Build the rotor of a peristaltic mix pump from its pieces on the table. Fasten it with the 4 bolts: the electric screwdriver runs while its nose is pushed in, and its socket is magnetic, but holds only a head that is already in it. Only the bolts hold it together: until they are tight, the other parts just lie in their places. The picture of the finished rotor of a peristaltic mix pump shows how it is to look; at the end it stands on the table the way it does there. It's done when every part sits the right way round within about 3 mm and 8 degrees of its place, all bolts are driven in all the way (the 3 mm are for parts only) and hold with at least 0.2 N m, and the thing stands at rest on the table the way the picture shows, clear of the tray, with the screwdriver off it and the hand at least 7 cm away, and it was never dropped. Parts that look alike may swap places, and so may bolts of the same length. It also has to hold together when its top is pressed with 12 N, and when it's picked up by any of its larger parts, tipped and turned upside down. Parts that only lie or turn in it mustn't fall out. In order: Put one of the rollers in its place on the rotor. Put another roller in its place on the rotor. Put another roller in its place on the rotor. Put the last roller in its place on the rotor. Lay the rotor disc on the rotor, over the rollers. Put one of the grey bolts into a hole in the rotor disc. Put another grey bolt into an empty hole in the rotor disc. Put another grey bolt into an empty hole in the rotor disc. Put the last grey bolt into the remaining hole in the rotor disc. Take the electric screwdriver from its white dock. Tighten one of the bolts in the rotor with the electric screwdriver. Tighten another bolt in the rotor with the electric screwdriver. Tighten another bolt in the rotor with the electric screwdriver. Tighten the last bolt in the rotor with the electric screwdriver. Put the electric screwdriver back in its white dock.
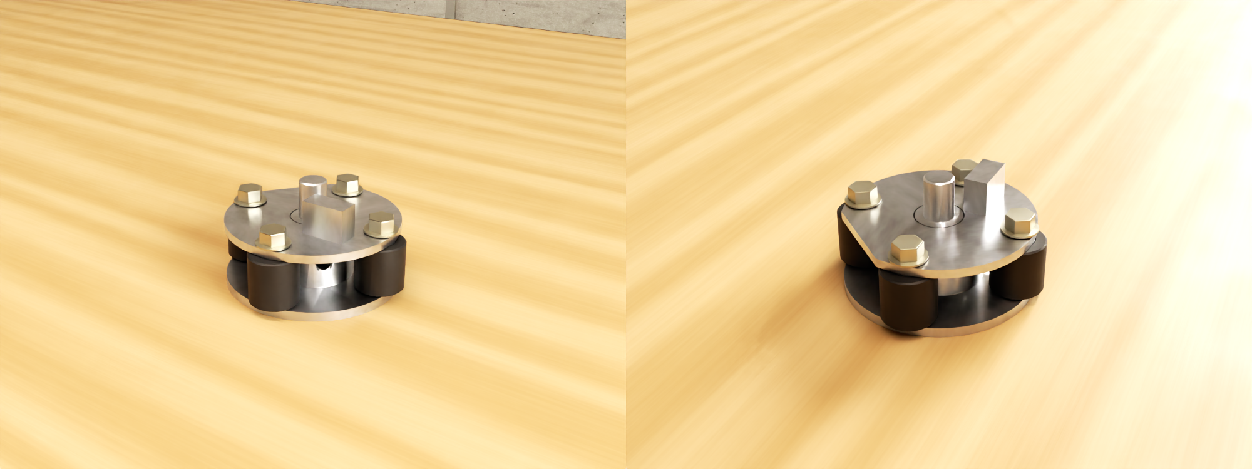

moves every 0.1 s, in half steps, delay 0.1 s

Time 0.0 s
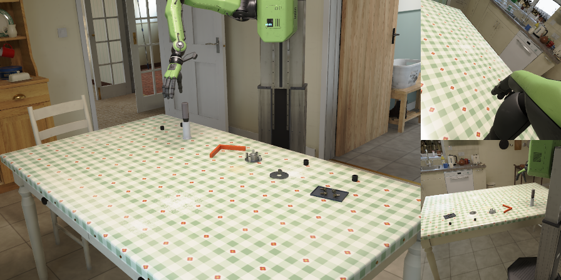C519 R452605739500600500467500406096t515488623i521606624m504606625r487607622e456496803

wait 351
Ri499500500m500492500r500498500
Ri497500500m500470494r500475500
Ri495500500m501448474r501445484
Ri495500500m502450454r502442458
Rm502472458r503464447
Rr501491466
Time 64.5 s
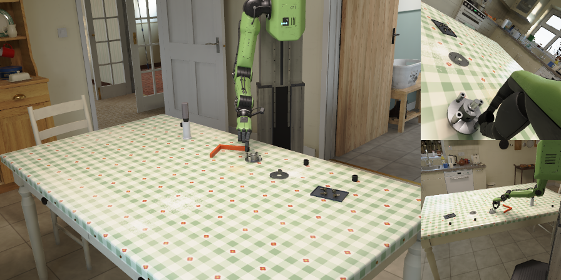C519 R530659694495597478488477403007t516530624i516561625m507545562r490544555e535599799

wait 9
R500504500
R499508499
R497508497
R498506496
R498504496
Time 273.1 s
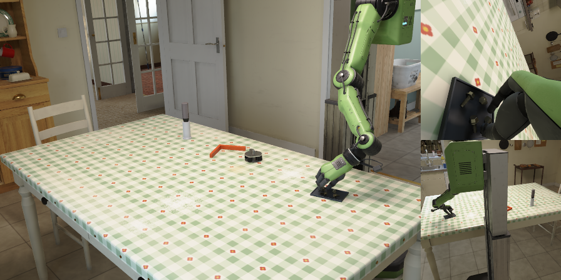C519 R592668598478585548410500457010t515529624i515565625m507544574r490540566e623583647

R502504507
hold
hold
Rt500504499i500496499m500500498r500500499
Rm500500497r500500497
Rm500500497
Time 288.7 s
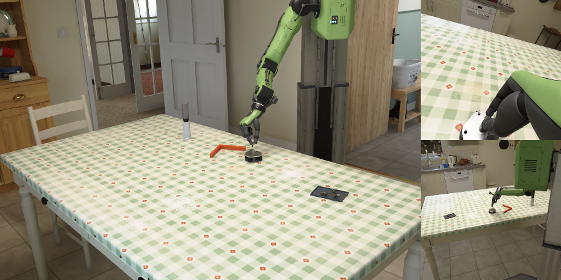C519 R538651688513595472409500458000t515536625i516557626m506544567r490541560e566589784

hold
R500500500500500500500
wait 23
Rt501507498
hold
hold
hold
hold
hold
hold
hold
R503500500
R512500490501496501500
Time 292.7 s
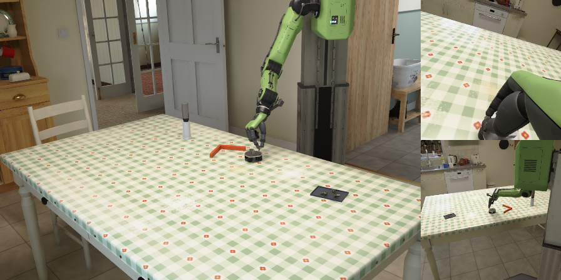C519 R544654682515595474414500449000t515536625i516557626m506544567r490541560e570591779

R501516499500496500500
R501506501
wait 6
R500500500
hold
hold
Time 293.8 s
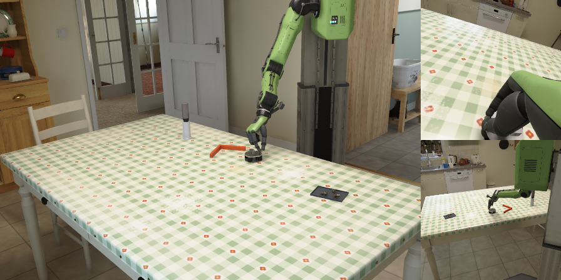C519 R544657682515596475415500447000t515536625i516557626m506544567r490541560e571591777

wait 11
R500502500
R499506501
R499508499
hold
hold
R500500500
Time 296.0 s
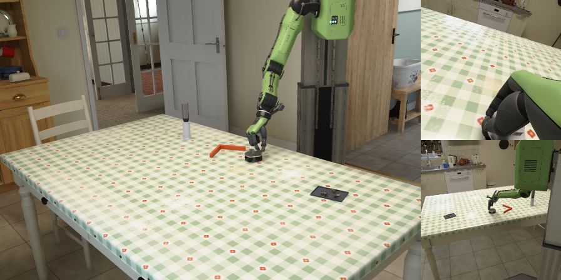C519 R544658682516595475415500447000t515536625i516557626m506544567r490541560e572591777

R499500501491504495500
R497500506489508495500
R496500507486508492500
R497502509481508491500
R496502507480508489500
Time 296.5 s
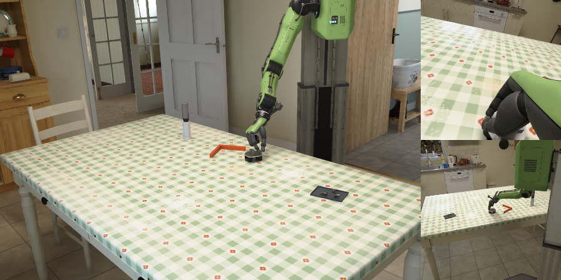C519 R544658682518592466413500451000t515536625i516557626m506544567r490541560e571591780

R496502507481506491500
R496502507481504491500
R496502510479502491500
R497502509479502491500
R497504509481500491500
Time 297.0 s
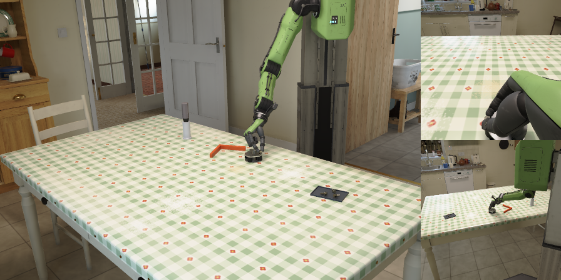C519 R543658683525582449410499456000t515536625i516557626m506544567r490541560e569591785

R497504506484500493500
R497502503490500496500
R499500501
R500500500499500499500
hold
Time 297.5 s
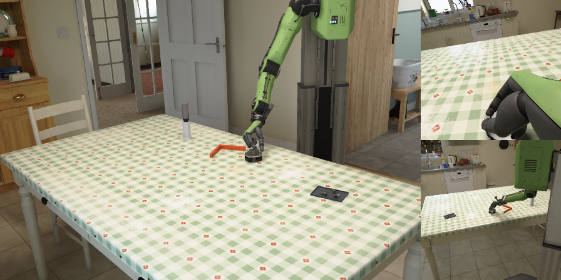C519 R543659684529574440410499456000t515536625i516557626m506544567r490541560e568591787

hold
hold
hold
hold
hold
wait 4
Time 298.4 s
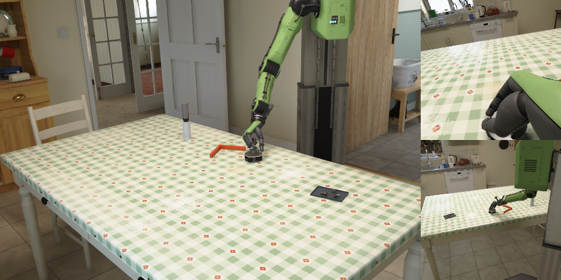C519 R543659684529574439410499456000t515536625i516557626m506544567r490541560e568591787

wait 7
R500502500
R500506500
R500508500
R500510500
R500508500
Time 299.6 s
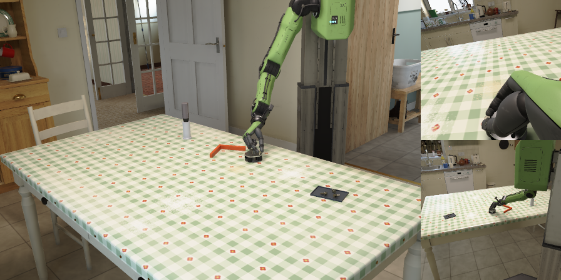C519 R543660684529574439410499456000t515536625i516557626m506544567r490541560e569591787

R500504500
Rt500504499i500497499
Rt500501500i500499500
Rt500499500i500501500
Rt500497500i500503500
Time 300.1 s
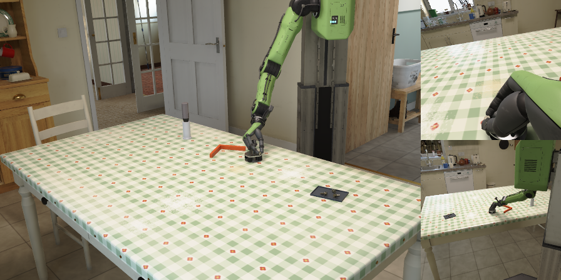C519 R543661684529574439410499456000t515536625i516557626m506544567r490541560e569592786

Rt500496500i500504500
hold
hold
Ri499501500
hold
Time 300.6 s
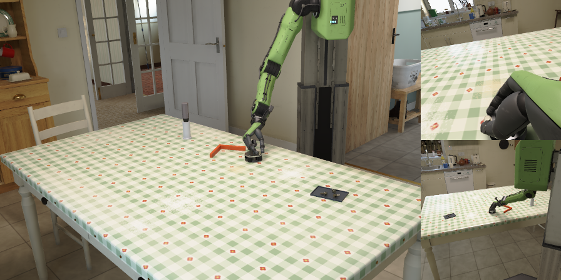C519 R543661684529574440410499456006t515531625i515561626m506544567r490541560e569592786

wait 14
Rr500500501
hold
hold
hold
hold
hold
hold
hold
Rr500500499
hold
hold
hold
hold
hold
hold
hold
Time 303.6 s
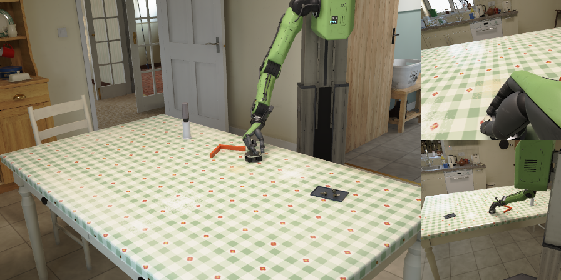C519 R543661684529574440410499456006t515531625i515561626m506544567r490541560e569592786

hold
Rr501501500
hold
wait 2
Rr500499500
hold
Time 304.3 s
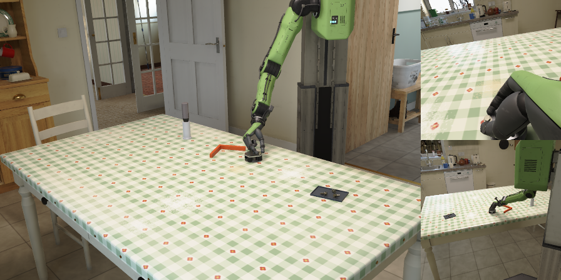C519 R543661684529574440410499455006t515531625i515561626m506544567r491542560e569592786

hold
hold
hold
Rr499500500
hold
hold
hold
hold
Rr501500499
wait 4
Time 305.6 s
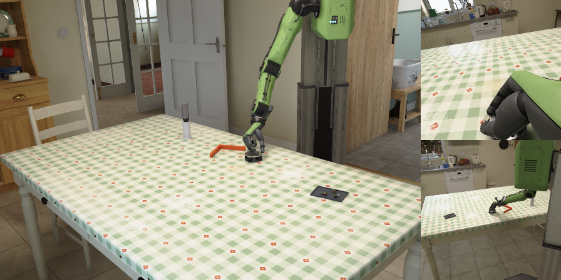C519 R543661684529574440410499455006t515531625i515561626m506544567r490541560e569592786

hold
Rr500499500
hold
hold
hold
hold
hold
Rr500501500
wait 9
Rr500499500
hold
hold
hold
hold
hold
Rr501501500
hold
hold
hold
hold
hold
Rr499500499
hold
hold
Rr500499500
hold
hold
hold
hold
hold
Rr501500500
hold
hold
hold
hold
hold
hold
hold
hold
Rr499500500
hold
hold
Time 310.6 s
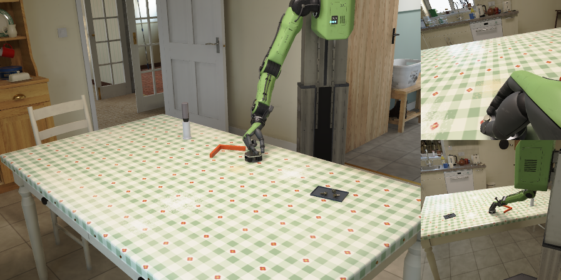C519 R543661684529574440410499456006t515531625i515561626m506544567r490541560e569592786

Rr500501500
hold
hold
Rr501500500
hold
hold
hold
hold
Rr500499500
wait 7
R500496500500500500500
R497480500499498504500
R487464505500496508500t500497500i500503500m500500502r500500501
R472462521509498511500m500499503r500500504
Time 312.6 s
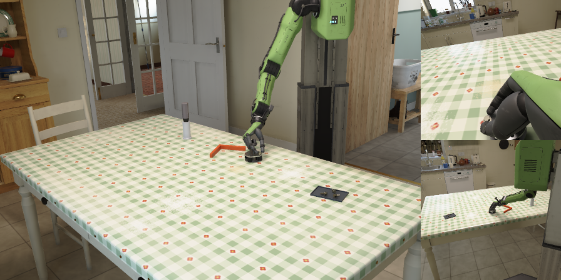C519 R542659684529574440411498455006t515531625i515561626m506544567r490541560e568591787

R458468535517502514500t500498500m500499504r500499505
R449482545523506516500m500499504
R446494551529508516500m500500502r500500502
R449502554530510515500m500500502
R453506552530510515500m500500502
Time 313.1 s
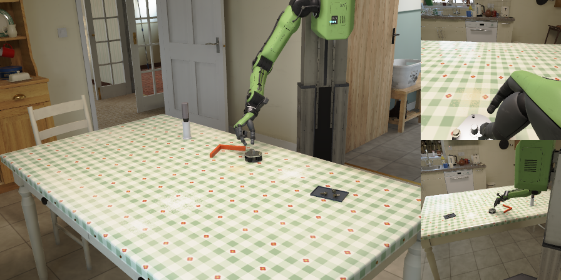C519 R531653695517587453410494457010t515529625i515564626m506543572r490540565e559586795

R457512551531510513500
R462516552531512511500
R463516550531512511500
R465514552533512509500
R467510555531514508500
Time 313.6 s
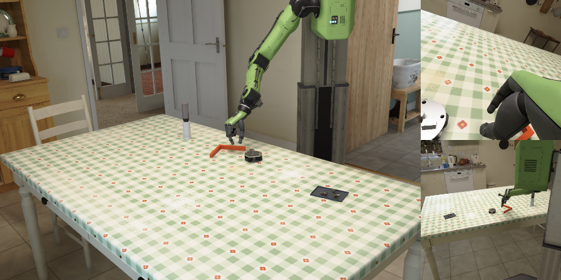C519 R518657710503598479407495464010t515529625i515564626m506543574r490540566e556583796

R470508557531514508500
R470506557533512506500
R470504557533512506500
R473502560533512506500
R473500563533514503500
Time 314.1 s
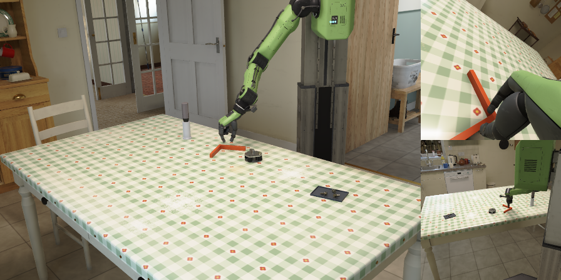C519 R510660726496600509403498475010t515529625i515564626m506543574r490540566e554582794

R473496566533514503500
R476492568533514503500
R481490570533514503500
R481488570534514502500
R481486573534514502500
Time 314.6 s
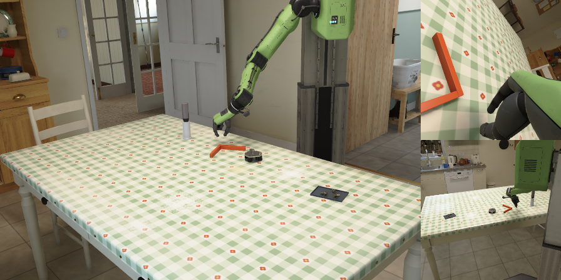C519 R503658745495592539401500487010t515529625i515564626m506543574r490540566e553581793

R483484573531514502500
R483484573530514501500
R485484565527512501500
R489486550521510501500
R494490533514506500500
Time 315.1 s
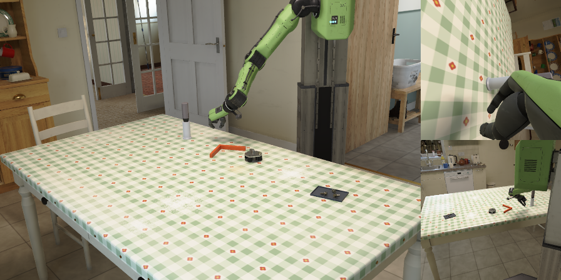C519 R498654766501576565400500501010t515529625i515564626m506543574r490540566e550579793

R498494514
hold
hold
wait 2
B500500501
R501498496 B503500506
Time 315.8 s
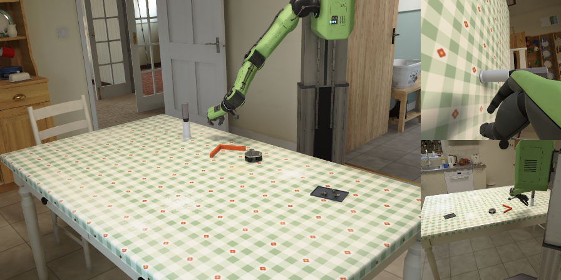C519 R498653769502573568400500503010t515529625i515564626m506543574r490540566e550579793

R504496487499498499500 B508500515
R511494474497496497500 B515500523
R513494469498494496500 B521500529
R513494469498494496500 B525500535
R511494471497494497500 B530501543
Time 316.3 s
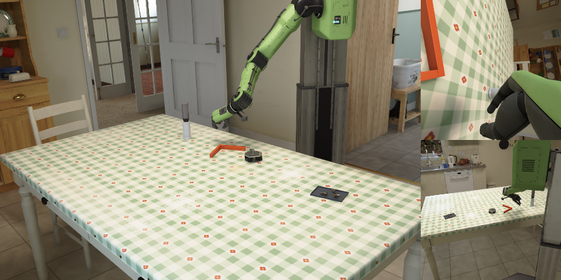C519 R505652742495574567401503489010t515529625i515564626m506543574r490540566e554579772

R512492473497494497500 B534501552
R516492471498494496500 B538501557
R516494474498494496500 B541501563
R516494477498494496500 B544502570
R519494480498494496500 B545502575
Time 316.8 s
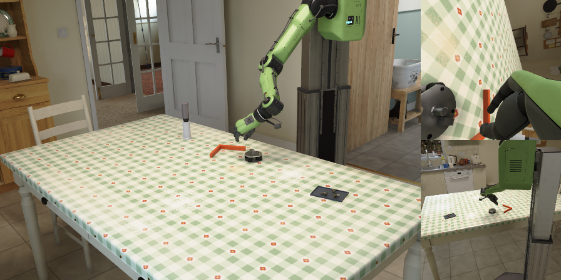C519 R529650690481576562407506464010t515529625i515564626m506543574r490540566e566579737

R518494484498496496500 B545502576
R511496491 B545502577
R508498497499498499500 B545502578
B544502577
R500500503 B543502575
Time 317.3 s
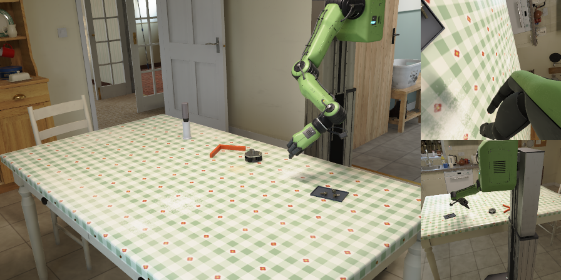C519 R577649633464578552423508436010t515529625i515564626m506543574r490540566e596580690

R496500504 B540502570
R490500507500502503500 B536502564
R483502512500504503500 B532502557
R476502513499506504500 B528501548
R469504512499508504500 B523501538
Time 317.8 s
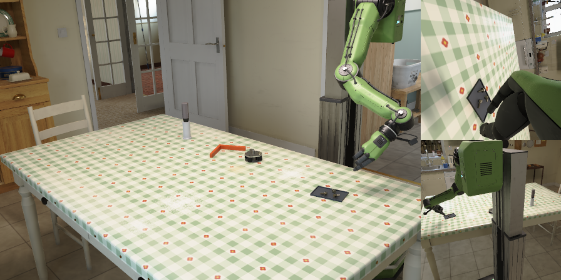C519 R626650600452577542441507420010t515529625i515564626m506543574r490540566e631580660

R465506514497508506500 B517501530
R465506514497506506500 B511500522
R464506512499506504500 B506500512
R462508511500508506500 B504500503
R459508511499508507500 B509500493
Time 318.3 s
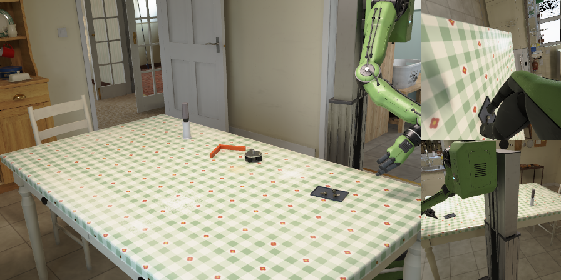C519 R638651593447575539443503418010t515529625i515564626m506543574r490540566e644579651

R461508509497508506500 B519500481
R461512512499508507500 B529499470
R461512512499510507500 B538499459
R459512517499510507500 B546498451
R462510517500508506500 B554497443
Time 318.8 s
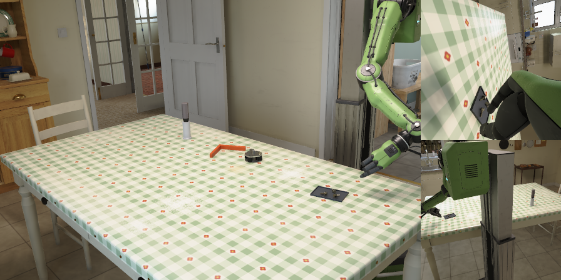C519 R625654594449572547431498428010t515529625i515564626m506543574r490540566e645579648

R468510516500506506500 B559496438
R475508515502504504500 B564496434
R483506512500504503500 B567496432
R488504510500504503500 B569495429
R490502507 B569495428
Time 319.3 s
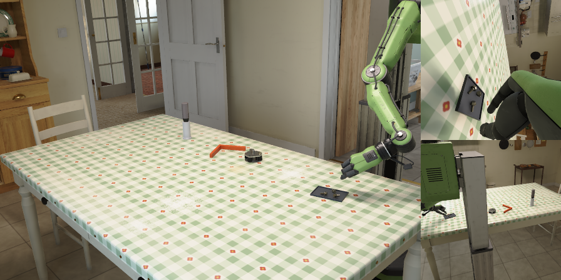C519 R609656596463570561412494453010t515529625i515564626m506543574r490540566e648579637

B568495431
R500500497 B565495435
R505498491499498499500 B561496439
R510496487 B556496446
R511492483500496497500 B550497452
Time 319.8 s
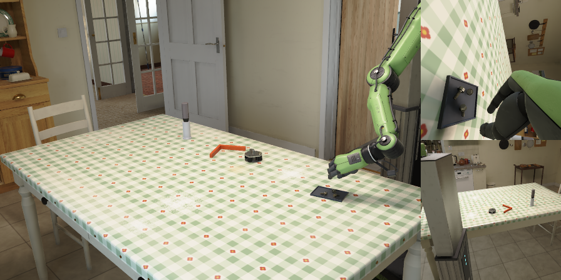C519 R600656596480570568403495477010t515529625i515564626m506543574r490540566e649579627

R512492481498494496500 B542497459
R515492476497494497500 B533498468
R516492474497494497500 B524499478
R519490468497492494500 B514499489
R520490467497492494500
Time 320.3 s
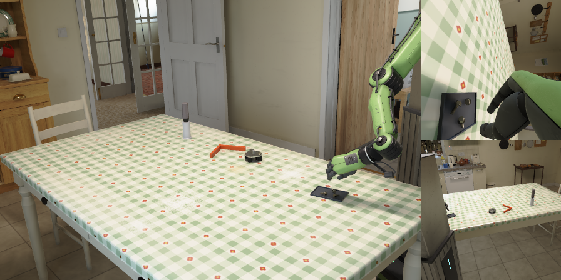C519 R599655591487571569401497485010t515529625i515564626m506543574r490540566e648579621

R518490473497494494500
R512494484497496497500
R505498491499498499500
R501500496
hold
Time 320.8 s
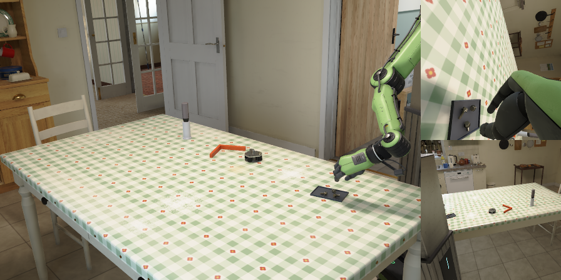C519 R603653584487573567402500480010t515529625i515564626m506543574r490540566e649579619

R501498499
hold
R501500499
R501500499
R500500500 B500500500
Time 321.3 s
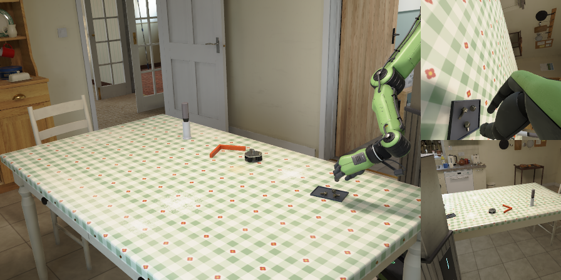C519 R603653584487573567402500480010t515529625i515564626m506543574r490540566e649579619

hold
hold
hold
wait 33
R499508510
R493522521
